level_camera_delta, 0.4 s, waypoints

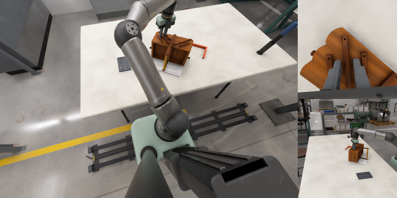R 97 455 694, -6 99 13, 91 0 42, 21. Base. Camera 621, 0 91 40, 100 0 0

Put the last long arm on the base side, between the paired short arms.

R500487500500500500498 B500500500
